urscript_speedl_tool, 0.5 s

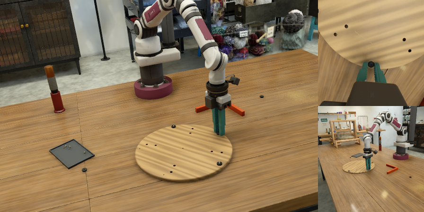R 140 607 997, 1 100 0, -54 1 84, 15. Camera 634, -5 45 89, 99 10 0

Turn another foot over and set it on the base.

speedl(in_tool([0.000, -0.001, 0.011, 0.00, 0.00, 0.00]), a=5)
rq_move(212)
